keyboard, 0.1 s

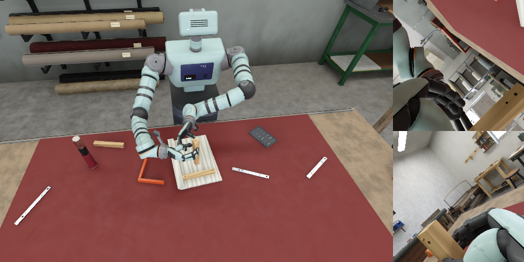R 1 709 535, 88 0 48, 48 0 -88, 16, tips 13 25 104, 19 53 105, 5 53 104. L -16 750 579, 48 -1 -88, 87 -1 48, 45, tips 13 -10 104, 20 -68 105, 6 -68 105. Base. Camera 981, 1 75 66, 100 -1 0

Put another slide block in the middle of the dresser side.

R> x15 L> d3 r1 s6 l1
